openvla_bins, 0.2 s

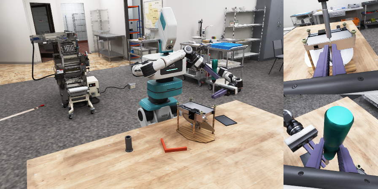R 496 -121 1456, 77 64 -2, -31 33 -89, 31. L 497 15 1516, -83 37 -42, -53 -26 81, 7. Base. Camera 768, -5 -94 -34

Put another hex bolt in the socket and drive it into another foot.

128 122 126 128 128 128 0 128 128 128 128 128 128 17 128 128 128
